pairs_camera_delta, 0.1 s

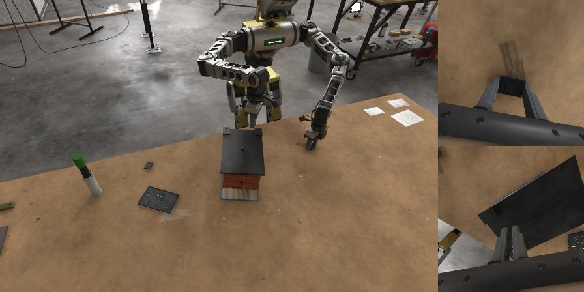R 135 -89 1065, 0 71 70, -36 65 -66, 7. L 462 -2 1329, 0 71 71, 80 -42 42, 42. Base. Camera 960, 0 -71 -71

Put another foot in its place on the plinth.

R: position x=+0 y=+0 z=+0 grip=+1 | L: position x=+13 y=-29 z=-9 rotation rx=+0.0 ry=-2.7 rz=-2.7 grip=-10
